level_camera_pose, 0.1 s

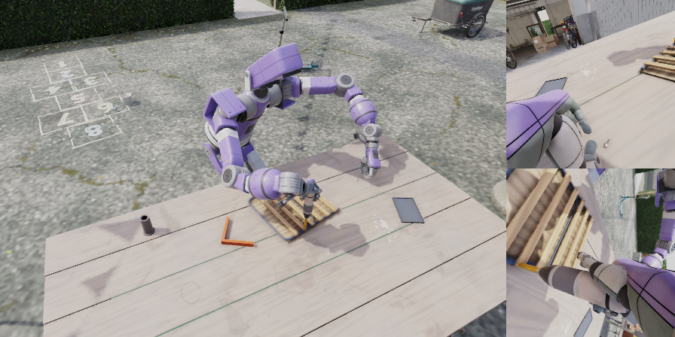R 252 880 843, 75 64 -16, 2 23 97, 0, tips 71 93 79, 21 34 81, 5 36 71, -12 43 47. L 526 1034 1167, -30 95 -8, -28 0 96, 4, tips 18 -33 106, 18 -61 108, 6 -44 75, -10 -40 66. Base. Camera 1063, -1 64 76, 100 1 0
R563720461575564484502523597000t500500500i500500500m500500500r500500500 L631759542470595492472500596004t500500500i500500500m500500500r500500500 B500500500

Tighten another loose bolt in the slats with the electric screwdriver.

R563719461576563483502524597000t493503502i500498493m501502494r499503499 L632759542470595492472500596004
